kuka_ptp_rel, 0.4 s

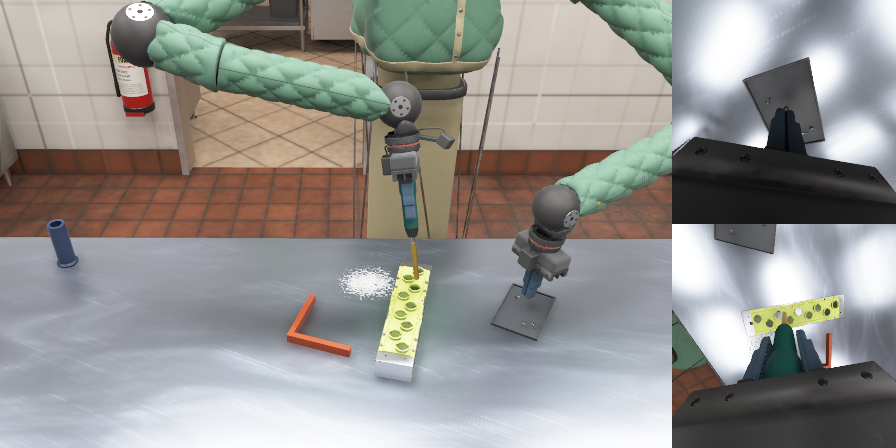R joints 77 45 -103 128 -129 70 9, 601 -88 224, 29 15 -95, 95 -16 27, 34. L joints 49 45 -81 107 58 -76 1, 637 168 46, -1 -7 -100, 88 48 -4, 2. Torso joints 848. Base. Camera 1617 -223 877, -83 -1 -56, -1 100 0

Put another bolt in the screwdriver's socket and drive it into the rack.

R: PTP_REL {A1 -1.63, A2 3.37, A3 5.40, A4 -6.51, A5 16.80, A6 -13.45, A7 -6.74}
R: GRIP(0.0)
L: PTP_REL {A1 -3.42, A2 -0.77, A3 6.71, A4 -0.30, A5 3.18, A6 1.59, A7 26.76}
L: GRIP(0.4)
